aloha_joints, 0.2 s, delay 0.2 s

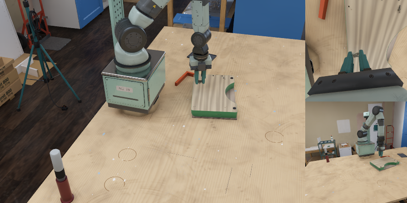R joints -36 38 -4 139 41 4 58, 264 133 862, 1 0 -100, 92 39 1, 21. Camera 557 -1236 1749, -30 76 -58, 94 34 -5
[-0.621, 0.658, -0.075, 2.427, 0.709, 0.071, 1.017, 0.22]

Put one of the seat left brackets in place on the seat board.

[-1.085, 0.657, -0.281, 2.331, 0.775, 0.244, 1.422, 0.00]
